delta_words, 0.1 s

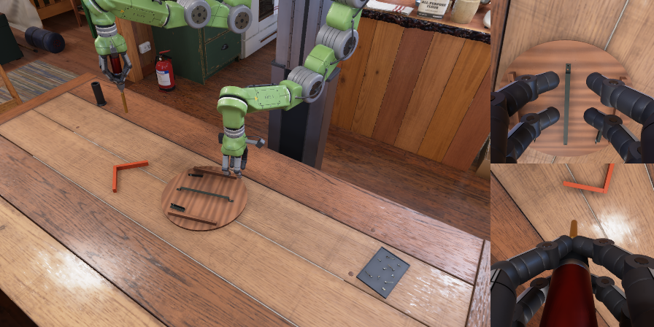R -432 587 1077, -2 100 0, -90 -2 -43, 0, tips 19 -6 146, 18 7 145, -18 11 146, -18 -12 146. L -33 772 814, 0 100 1, -26 1 -97, 23, tips 18 19 147, 18 -19 147, -18 -19 146, -18 19 147. Base. Camera 1710, 0 68 74, 100 0 0

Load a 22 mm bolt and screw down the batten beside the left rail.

R left 1 up 1 away 1 tipaway 0t499509495i500486494m500484493r500515493 L away 1 tipaway 0 close 1i500500500m500500500r500500500 B520552500
